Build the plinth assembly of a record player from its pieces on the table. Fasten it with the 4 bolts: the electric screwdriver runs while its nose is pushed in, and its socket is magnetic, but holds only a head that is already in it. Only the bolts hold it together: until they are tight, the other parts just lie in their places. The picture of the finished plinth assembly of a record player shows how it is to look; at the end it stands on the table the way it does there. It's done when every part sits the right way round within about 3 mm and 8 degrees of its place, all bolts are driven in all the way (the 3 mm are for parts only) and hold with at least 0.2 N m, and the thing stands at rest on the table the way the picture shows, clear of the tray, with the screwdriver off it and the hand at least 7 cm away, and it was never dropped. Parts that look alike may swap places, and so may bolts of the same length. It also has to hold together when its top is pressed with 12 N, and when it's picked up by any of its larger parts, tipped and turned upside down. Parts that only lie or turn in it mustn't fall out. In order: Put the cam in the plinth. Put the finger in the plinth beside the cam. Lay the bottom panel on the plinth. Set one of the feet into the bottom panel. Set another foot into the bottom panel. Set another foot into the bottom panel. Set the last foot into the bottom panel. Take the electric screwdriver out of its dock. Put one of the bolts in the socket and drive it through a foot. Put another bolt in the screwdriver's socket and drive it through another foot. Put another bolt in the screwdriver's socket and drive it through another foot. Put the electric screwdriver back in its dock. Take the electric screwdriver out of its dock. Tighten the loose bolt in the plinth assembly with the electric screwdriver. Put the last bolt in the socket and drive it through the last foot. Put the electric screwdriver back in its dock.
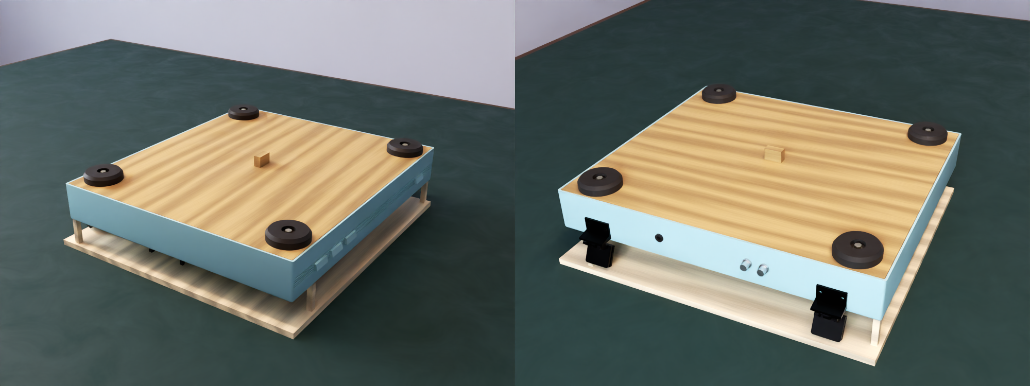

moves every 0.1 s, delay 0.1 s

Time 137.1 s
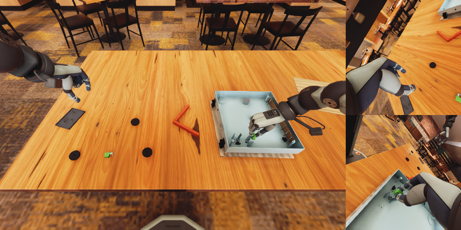C550 R578620322492599493400492502000t512530604i513548605m506538552r492536547e616544264 L436577332501600500475500403024t513486604i513435605m506463562r492466555e393533252 E500550

R499503500495500501500i501492498
R500503500t501509497
R500502499
R500502499t501508497i502491497
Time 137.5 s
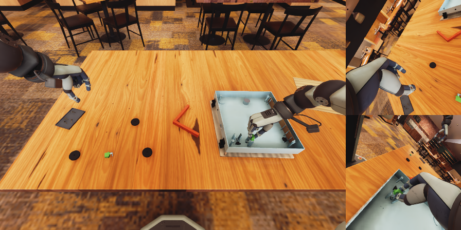C550 R577621322491599486400492502000t513531604i513548606m506538552r492536547e614545267 L436577332501600500475500403024t513486604i513435605m506463562r492466555e393533252 E500550

R500502499
hold
R500502499i501491497
hold
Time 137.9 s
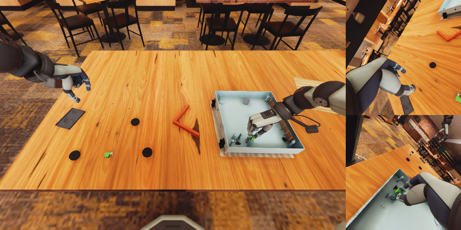C550 R577622322491599486400492502000t513531604i514548606m506538552r492536547e614545268 L436577332501600500475500403024t513486604i513435605m506463562r492466555e393533252 E500550

R500499499
hold
hold
hold
